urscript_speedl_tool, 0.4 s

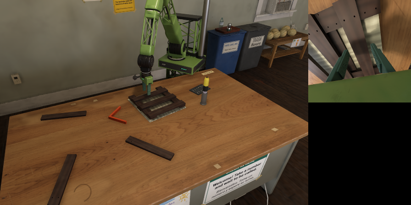R -61 807 1334, -1 100 0, -49 0 87, 60. Base. Camera 876, 0 56 83, 100 1 0

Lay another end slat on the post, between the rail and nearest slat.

speedl(in_tool([0.123, 0.011, -0.004, 0.01, -0.05, 0.98]), a=5)
rq_move(96)
set_base([0.000, 0.000, 0.000])
